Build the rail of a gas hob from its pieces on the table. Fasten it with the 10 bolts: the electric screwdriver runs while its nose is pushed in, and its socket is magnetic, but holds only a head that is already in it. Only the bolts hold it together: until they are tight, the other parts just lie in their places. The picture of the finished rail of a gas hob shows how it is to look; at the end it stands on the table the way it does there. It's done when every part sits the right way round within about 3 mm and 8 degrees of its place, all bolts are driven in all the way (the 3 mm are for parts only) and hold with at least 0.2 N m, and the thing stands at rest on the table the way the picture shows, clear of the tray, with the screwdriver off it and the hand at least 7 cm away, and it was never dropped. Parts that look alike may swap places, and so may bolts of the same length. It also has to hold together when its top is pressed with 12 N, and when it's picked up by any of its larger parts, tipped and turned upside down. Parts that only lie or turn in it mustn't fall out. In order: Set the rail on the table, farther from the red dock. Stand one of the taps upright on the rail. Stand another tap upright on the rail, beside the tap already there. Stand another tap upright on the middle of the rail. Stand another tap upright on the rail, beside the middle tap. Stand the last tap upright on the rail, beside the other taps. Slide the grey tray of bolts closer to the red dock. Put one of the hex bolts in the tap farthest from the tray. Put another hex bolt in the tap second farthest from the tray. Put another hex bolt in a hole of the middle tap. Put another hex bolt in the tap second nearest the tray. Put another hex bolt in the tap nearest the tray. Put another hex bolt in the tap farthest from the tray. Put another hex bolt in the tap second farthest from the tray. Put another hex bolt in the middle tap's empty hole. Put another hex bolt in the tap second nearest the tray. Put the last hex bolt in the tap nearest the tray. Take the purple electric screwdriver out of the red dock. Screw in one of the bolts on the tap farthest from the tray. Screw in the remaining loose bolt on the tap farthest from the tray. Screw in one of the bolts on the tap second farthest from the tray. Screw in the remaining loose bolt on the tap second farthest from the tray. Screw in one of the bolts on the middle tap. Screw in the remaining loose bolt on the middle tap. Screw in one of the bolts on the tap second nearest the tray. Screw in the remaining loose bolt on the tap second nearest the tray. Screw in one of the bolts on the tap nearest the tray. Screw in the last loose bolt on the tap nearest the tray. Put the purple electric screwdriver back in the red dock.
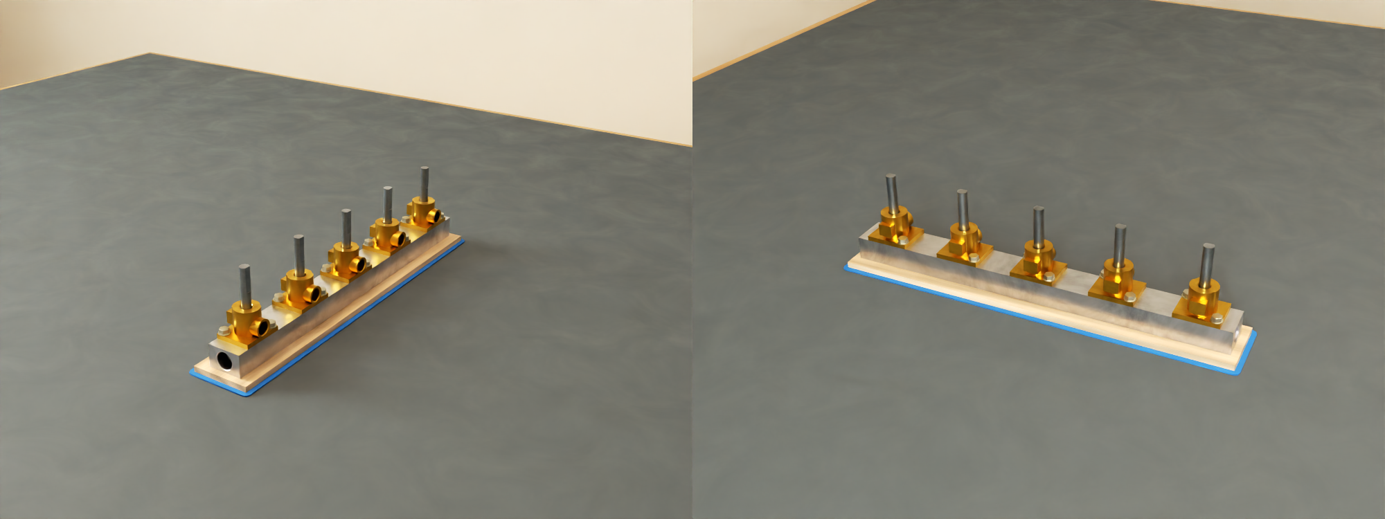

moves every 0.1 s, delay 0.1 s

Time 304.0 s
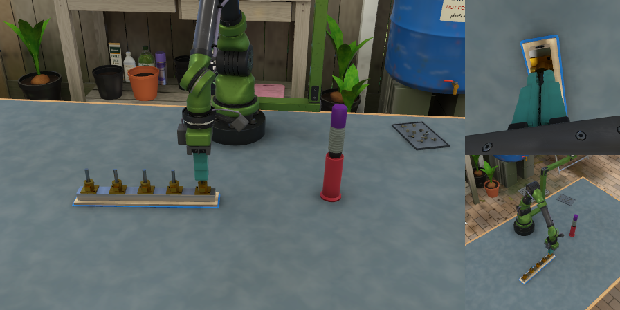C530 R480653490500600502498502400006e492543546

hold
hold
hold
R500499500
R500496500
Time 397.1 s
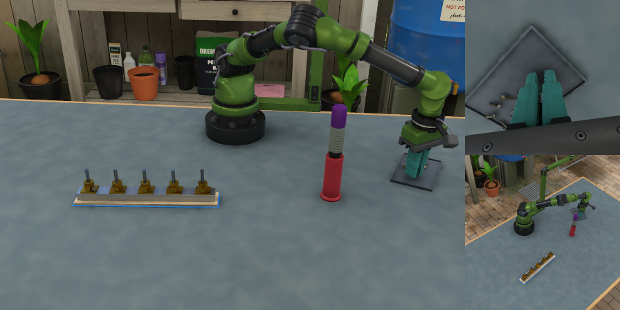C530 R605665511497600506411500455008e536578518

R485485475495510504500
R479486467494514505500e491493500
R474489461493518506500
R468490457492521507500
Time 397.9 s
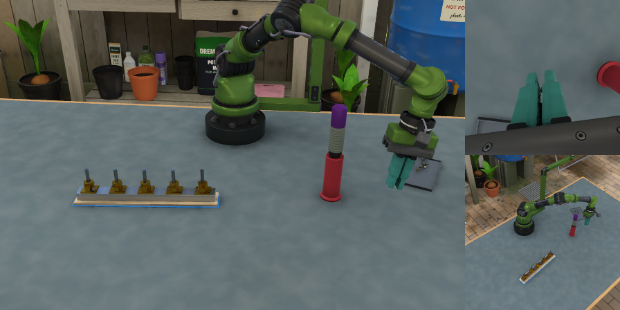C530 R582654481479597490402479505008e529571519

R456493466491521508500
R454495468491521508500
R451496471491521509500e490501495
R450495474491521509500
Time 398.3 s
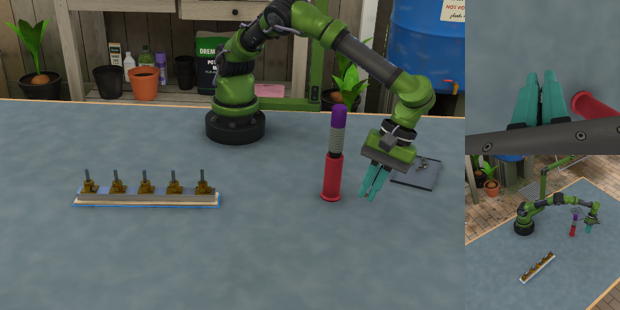C530 R562651467464592487412471539008e526570518

R450496476491521509500
R450496479491521509500
R449496482491520510500
R446496487492520510500
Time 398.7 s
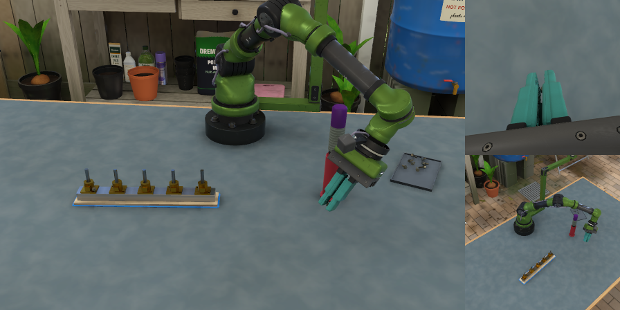C530 R540650457448585489434468568008e522570516

R444498491492520510500
R443498496492520510500
R444498500492519511500e487500496
R444498503492519511500
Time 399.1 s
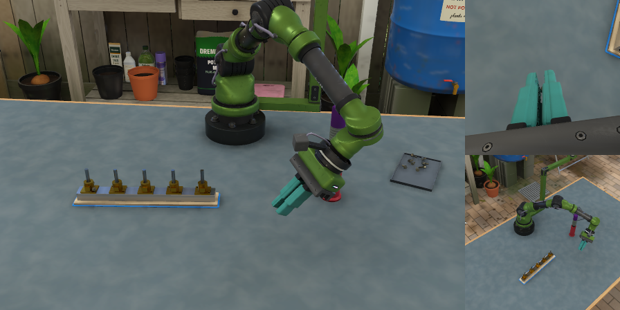C530 R516648454434575497462470587008e518571515

R444498504493519511500
R444498507493519512500
R445498511494518512500
R446498515494518512500
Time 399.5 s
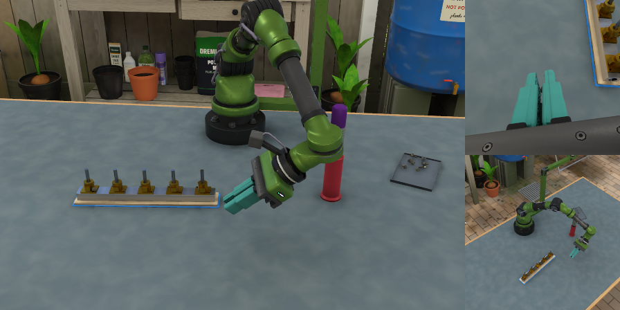C530 R492648456423563510493476597008e513571513

R447498518494518513500
R448500520495518513500e485505494
R450501522496517513500
R452502525496517513500
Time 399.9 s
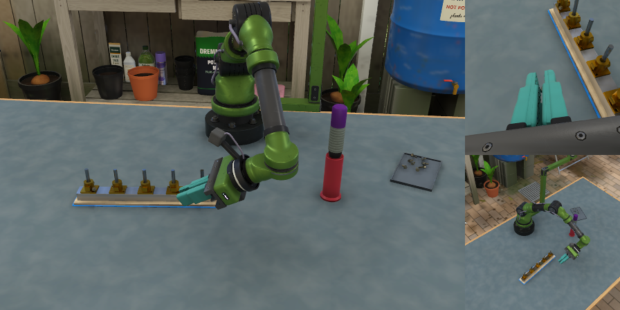C530 R469647464417550527523486596008e508572511

R454502527497516514500
R456503529498516513500
R459503530498515512500
R464504530499513509500e482507496
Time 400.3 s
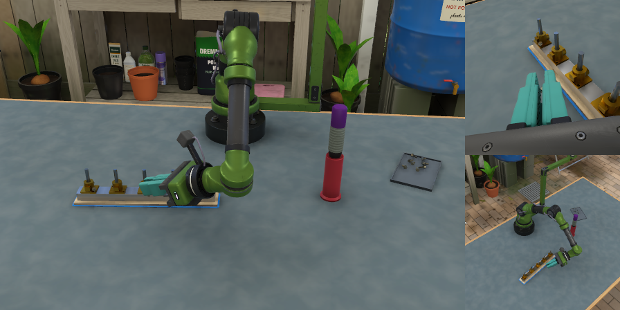C530 R449648476418535545547497588008e502576508

R470505526501510507500
R478507521502507504500
R485508516502504501500
R490508511
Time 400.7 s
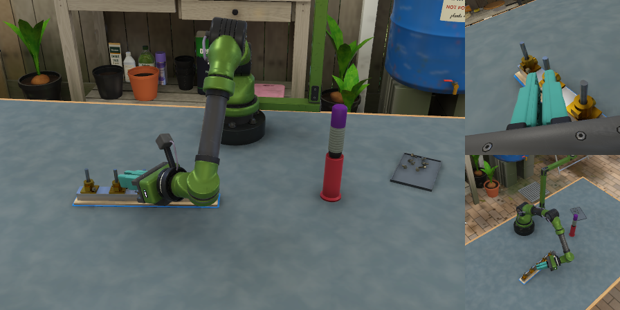C530 R438651486422527556559501581008e495579506

R493508508501501499500
R496507505
R498505503
hold
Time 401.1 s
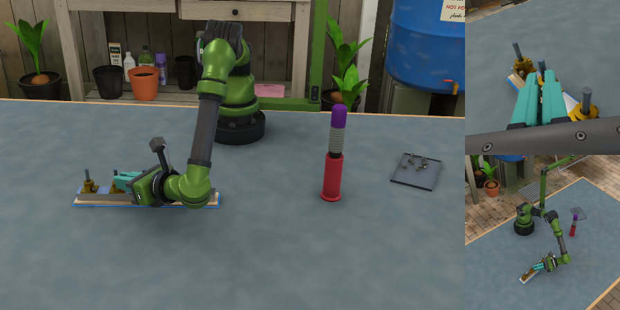C530 R435654490423527558560499580008e493580506

hold
R500500500
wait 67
R500501500
R501502500
R501503500
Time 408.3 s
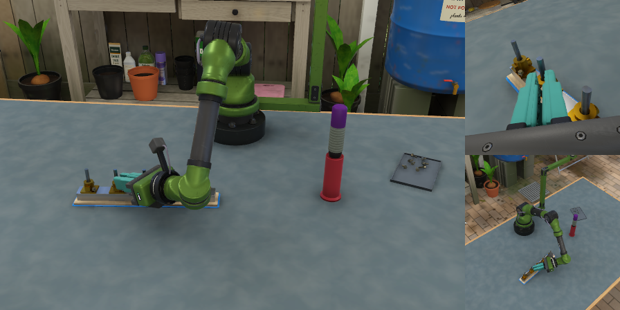C530 R435655490423527558560499580008e493581506

R500503501
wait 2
R499500500
hold
R499501500
hold
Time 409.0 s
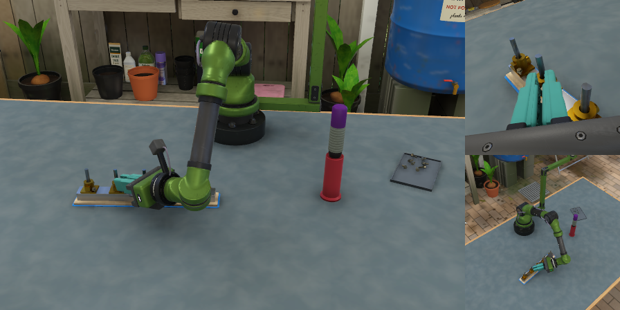C530 R435656490423527558560499580008e492581506

hold
R499502500
hold
R500502501
hold
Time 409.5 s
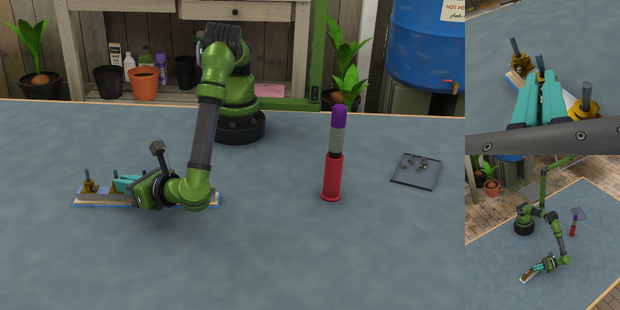C530 R435656490423527558560499580008e492582505

hold
hold
hold
hold
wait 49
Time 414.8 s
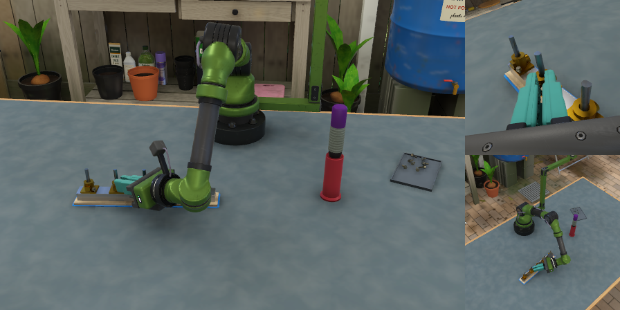C530 R435656490423527558560499580008e492582505

hold
hold
hold
hold
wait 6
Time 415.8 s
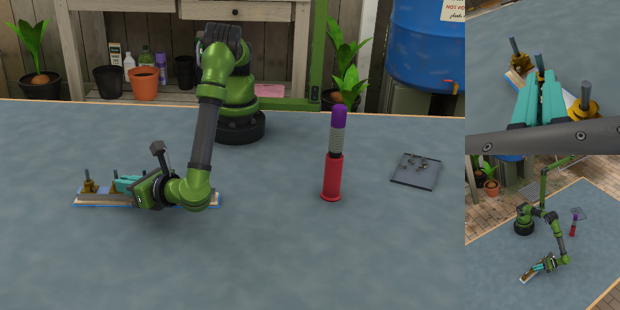C530 R435656490423527558560499580008e492582505

hold
hold
hold
hold
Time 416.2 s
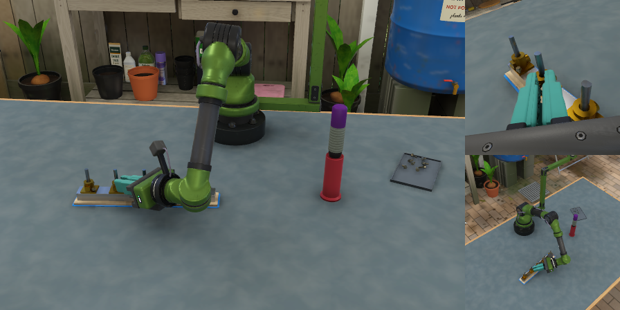C530 R435656490423527558560499580008e492582505

hold
hold
hold
hold
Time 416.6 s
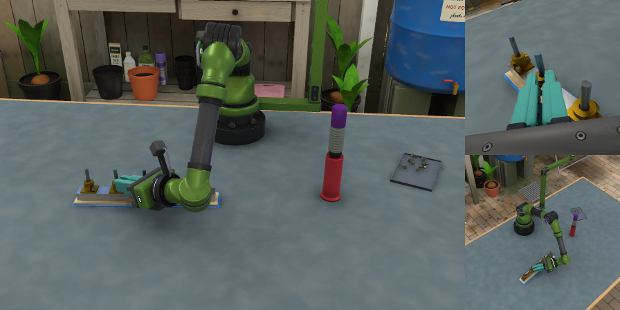C530 R435656490423527558560499580008e492582505

hold
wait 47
R499500500500500500515
R499500500500500500504
R500499500
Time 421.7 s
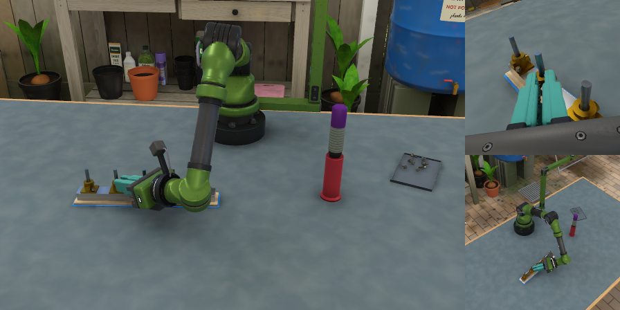C530 R435656490423527558560499580008e492582505

R501497499
R503495496
R506493493499499500500
R511491489499497499503
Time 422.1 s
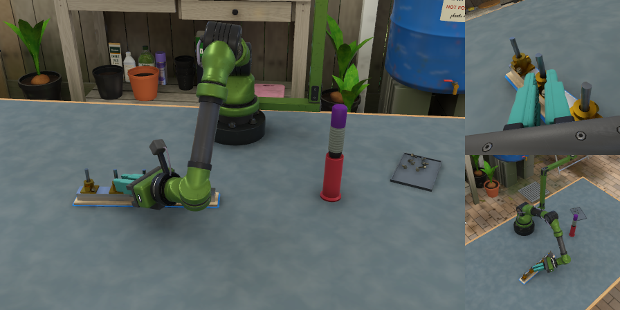C530 R435655489423527558560499580012e493581506

R518491485498495497500
R526493480498493495500
R533495476497490493500e511489506
R538497473497487491500
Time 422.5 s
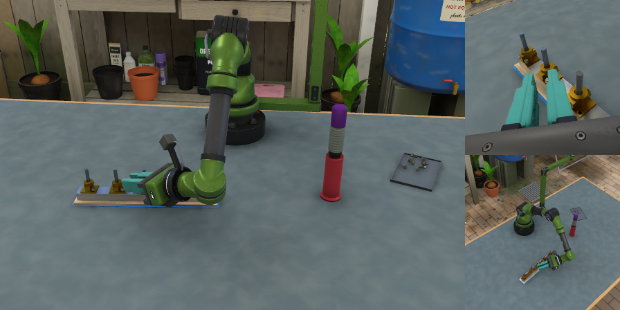C530 R443652483420532552554499584015e497578507

R541498474497486490500
R546499476498486489500
R549499477499486489500
R551500478499485489500
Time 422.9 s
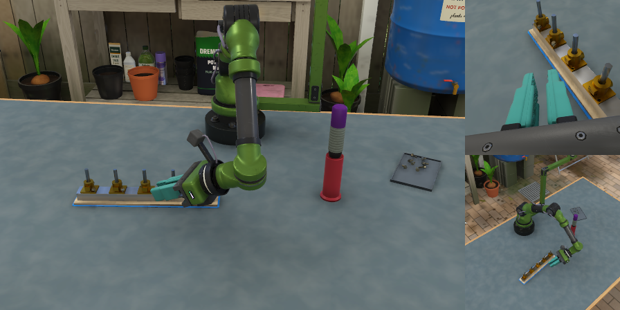C530 R461651472418546534536496593015e503573510

R551500478500485488500
R551499479500485488500e509495505
R551499481501485489500
R552501484501485489500
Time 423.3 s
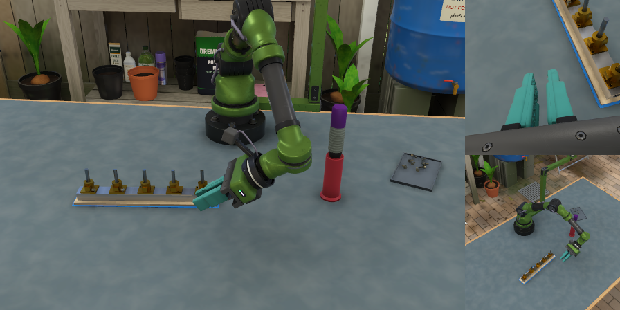C530 R483650463421560515513492599015e509570513

R555502486502485488500
R557503490503485489500
R557504494503485489500
R556503498503485489500e508500502
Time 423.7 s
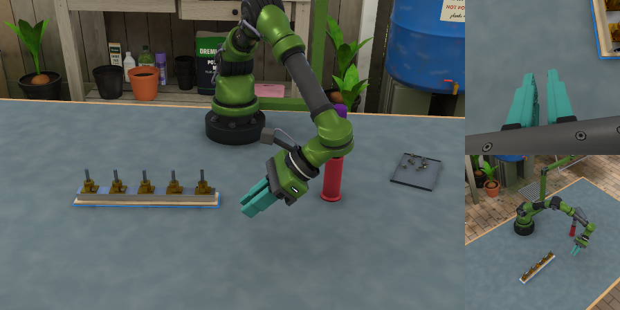C530 R506651457430572500489489599015e514569514

R556501501504485489500
R555501503504485489500
R555501505504484489500
R554501509505484490500
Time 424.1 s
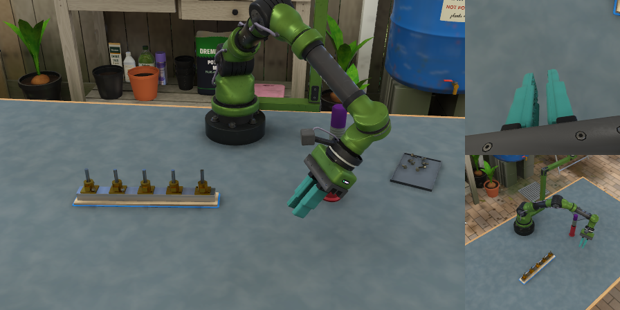C530 R531652457444582490465487593015e519569515

R553501514506485490500
R551502518506485490500
R549504521506484490500e505501501
R548504524506484491500
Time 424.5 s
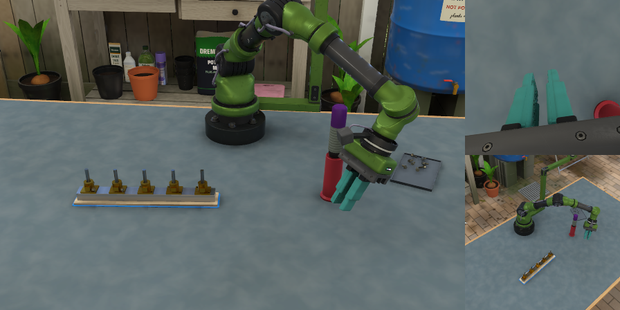C530 R554652462460590486443487581015e523570517

R547503529506484491500
R547502534507484491500
R545503537507484491500
R543506539508484491500
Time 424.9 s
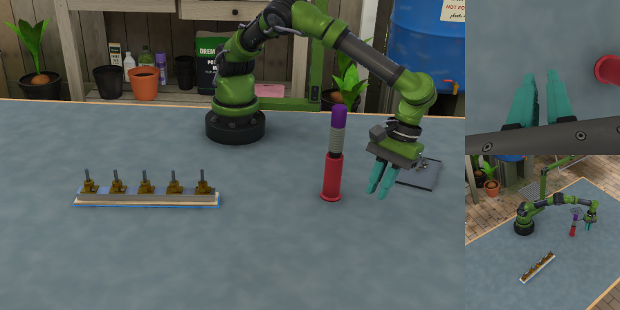C530 R574654475475596487423489563015e526570518

R541508540508484491500
R538508541508484492500e506507498
R535506543508484492500
R533505542508485493500
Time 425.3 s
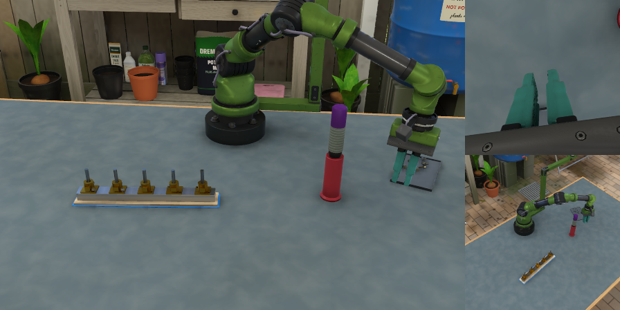C530 R592657492490599494409493541015e529571519

R530506541507486494500
R525507537506489495500
R519508532505492496500
R513507523503495497500
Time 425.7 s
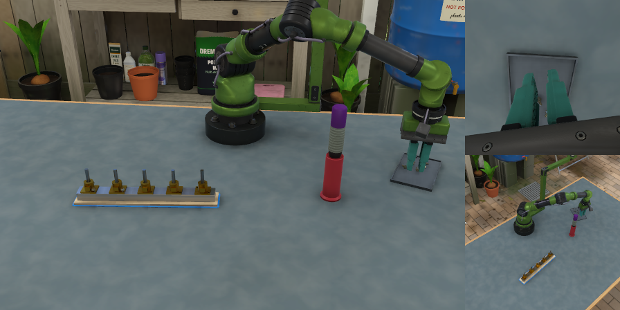C530 R605659509499600503402498522015e534574519

R508505514
R503504507
hold
R500501500
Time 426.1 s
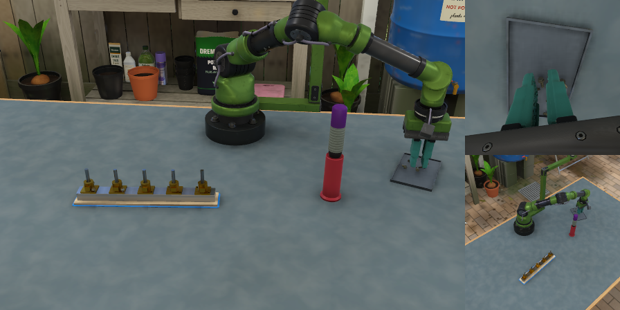C530 R609662517501600506401500517015e536575520

hold
hold
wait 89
R501502500
R502506500
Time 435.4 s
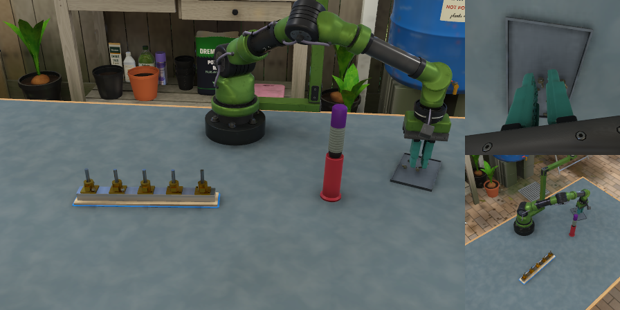C530 R609662517501600506402500517015e536575520

R502510500501499500500
R502511501
R501509501
R501506500
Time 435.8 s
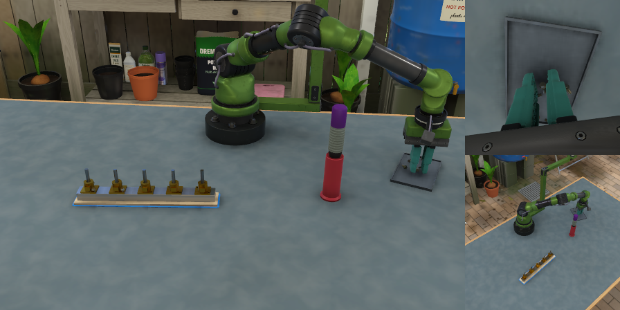C530 R610666517501600507401500516015e538578519

R500503499
hold
R500500500500500500485
hold
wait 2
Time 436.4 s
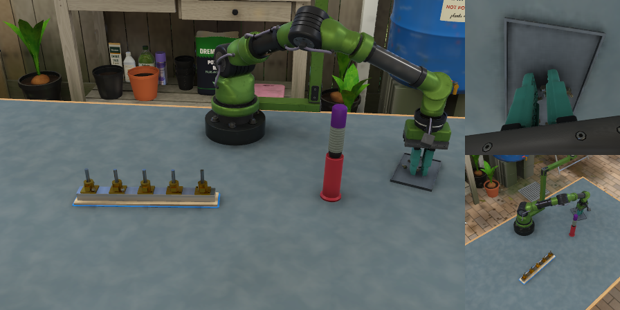C530 R610667517501600507401500516015e538579519

hold
hold
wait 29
R500498499
R499495498499501501500
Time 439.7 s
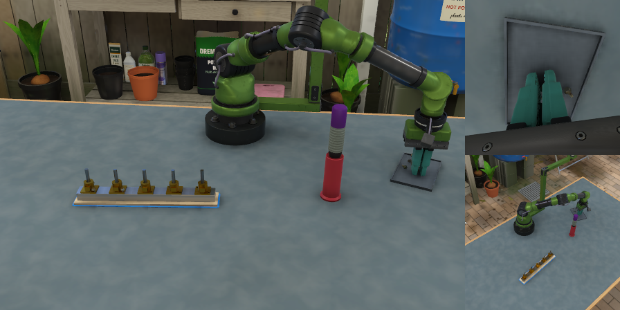C530 R610667517501600507401500516008e538579519

R497491495499502501500
R493487490498503502500
R487484483497507503500e491491500
R481481476495510505500
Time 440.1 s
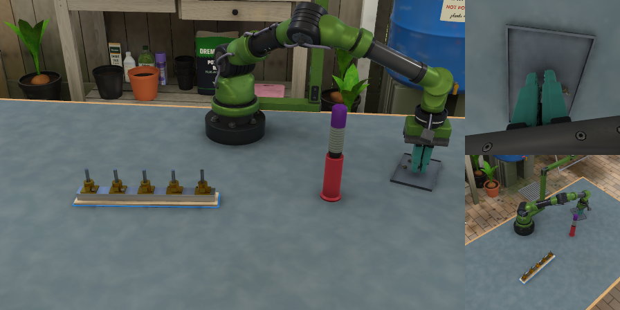C530 R608663514500600505402499519008e537576520

R474480471494514507500
R467480466493517509500
R462482464492518509500
R459484464491518510500
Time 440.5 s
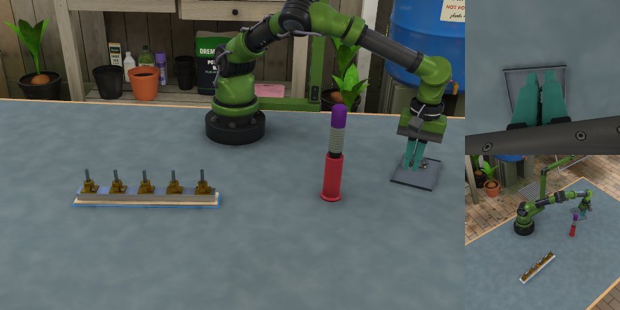C530 R597655502491600498408492538008e532570521

R457487466492518511500
R456490468492519511500
R454492469492519510500
R451492471493518510500e489496498
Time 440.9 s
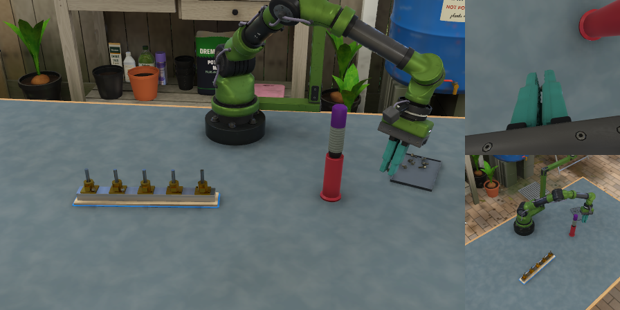C530 R579649488474596490424486563008e528566523

R450493474493518511500
R450494477493518512500
R450496480493518512500
R448497482494518512500
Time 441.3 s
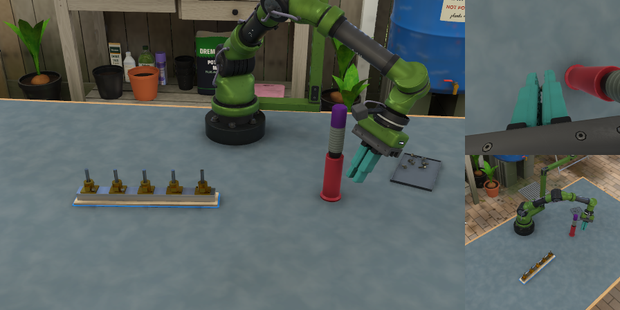C530 R558646476457590490447484583008e524564522

R446498486495518512500
R445498489495518512500
R446499491495518512500
R446500493496517513500e491506491
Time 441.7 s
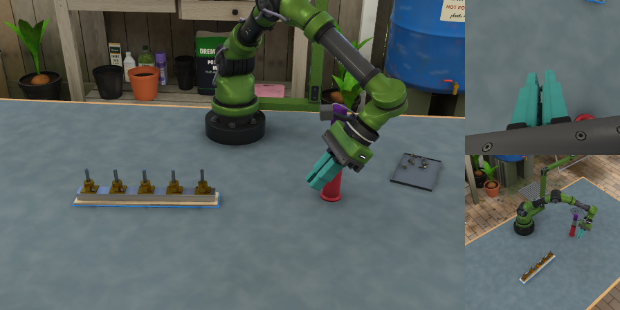C530 R535645470440580497474484595008e521564521

R445500496497517513500
R444499499497517513500
R443499501497517513500
R443499503498517513500
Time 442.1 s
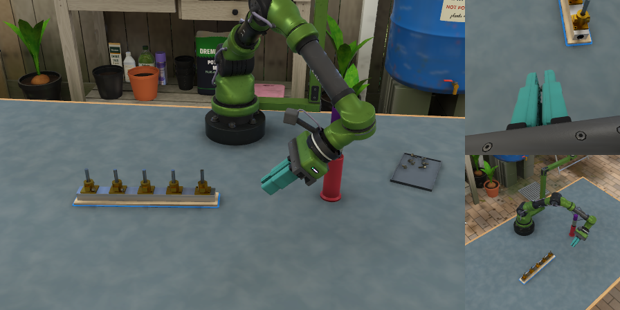C530 R511645468427567510503488599008e517566518

R445500507499517513500
R446502510500517514500
R448503512500516514500e487513488
R449504513501516513500
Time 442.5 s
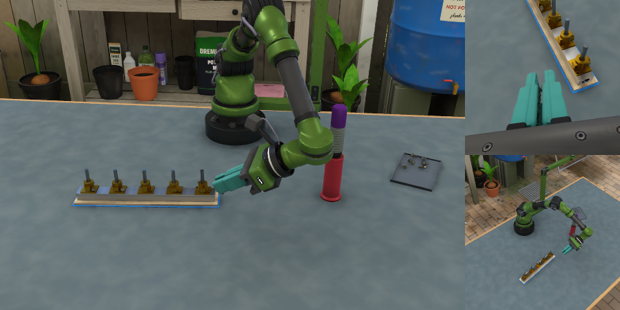C530 R487645470420552529530493595008e513570514

R449505516501515513500
R453506519502514512500
R459507521503513510500
R467508520503510507500
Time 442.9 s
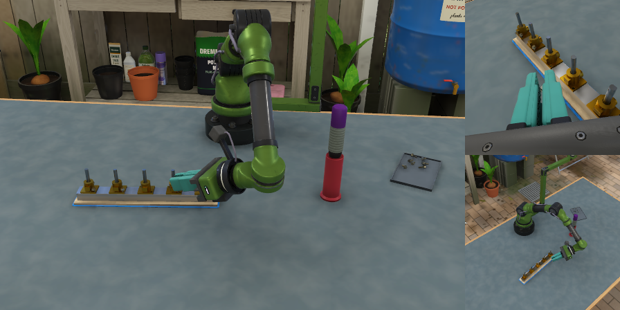C530 R465647477420536549552499586008e507576509

R476508519502507504500
R483509517502505502500
R489510514502503501500
R493510511
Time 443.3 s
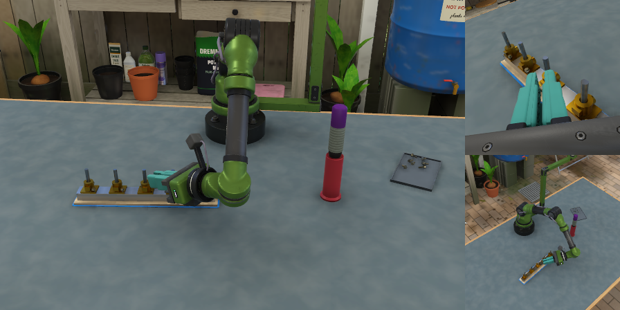C530 R454651486425528559562500579008e502580506

R496509507
R498506504500500499500e493501499
R499503502
hold
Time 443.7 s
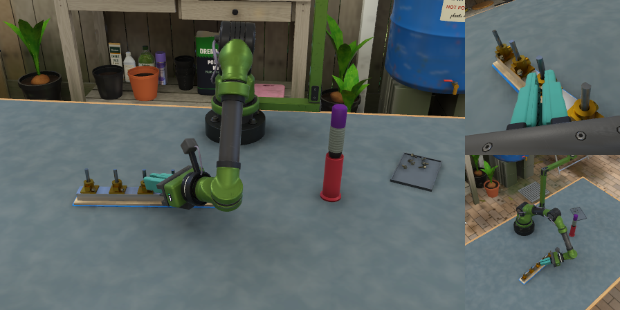C530 R451655489425528560563499578008e499581506

hold
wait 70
R500501500
R500503500
R500504500
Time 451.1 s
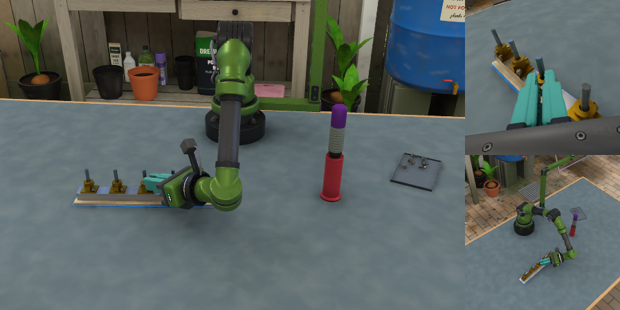C530 R451655489425528560563499578008e499581506

R499503500
R499502500
hold
R500501500
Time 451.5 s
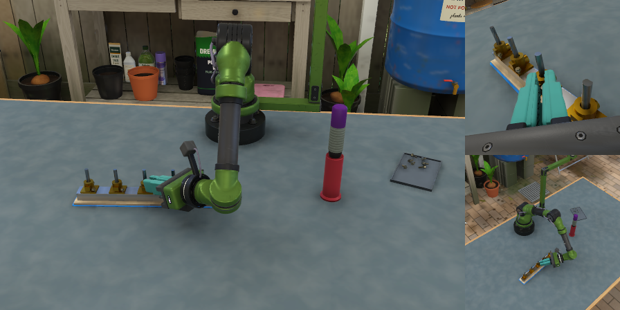C530 R451656489425528560563499578008e499581505

R499501501
hold
hold
R499501500
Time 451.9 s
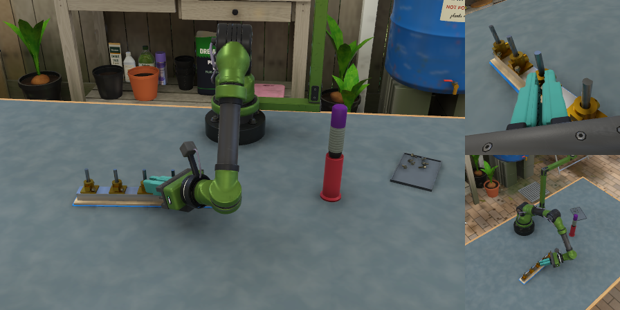C530 R451657489425528560563499578008e498581505

hold
R500502500
hold
hold
